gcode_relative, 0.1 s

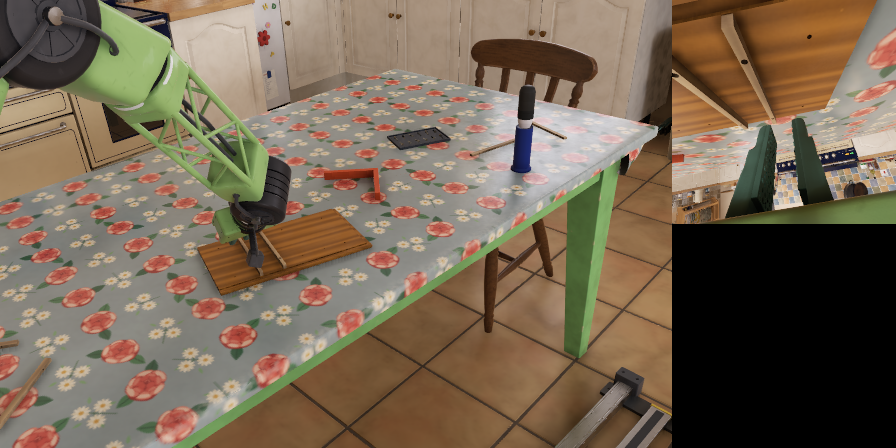R 1092 -39 51, 47 53 -71, -75 66 -1, 18. Base. Camera 230 -563 633, 81 30 -50, 31 -95 -7

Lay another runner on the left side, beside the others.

G91 G1 X-10.9 Y4.5 Z0.1 A0.4 B0.0 C3.6 S18.0
